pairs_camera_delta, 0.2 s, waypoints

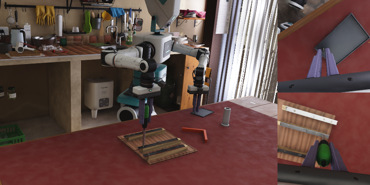R 29 130 1391, -5 96 29, -78 15 -61, 30. L 378 116 1986, -5 96 29, 98 -2 22, 12. Base. Camera 702, 5 -95 -29

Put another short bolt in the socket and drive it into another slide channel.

R: position x=+0 y=+1 z=+0 rotation rx=-0.3 ry=-0.1 rz=+0.4 grip=-10 | L: position x=+0 y=+0 z=+0 | base forward=+0 left=+0 turn_left=+0.0
